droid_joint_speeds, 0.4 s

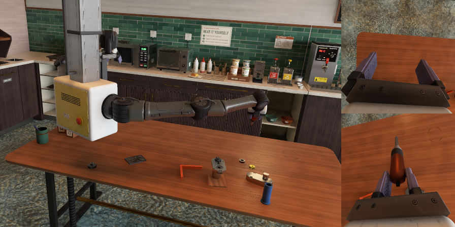R joints 92 52 -63 18 -82 79 -60, 644 -678 342, 61 27 -75, 40 -92 -1, 36. L joints 111 59 -75 100 78 -100 51, 547 383 519, 56 15 -82, 26 -97 0, 94. Torso joints 305. Base. Camera -908 -1203 867, 77 55 -33, 60 -80 6

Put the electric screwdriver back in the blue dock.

[0.00, 0.02, 0.00, 0.02, 0.00, 0.01, 0.00, 1.00, 0.00, 0.01, 0.00, 0.03, 0.01, 0.00, 0.02, 0.00, 0.000, 0.174, 0.068, -0.004]
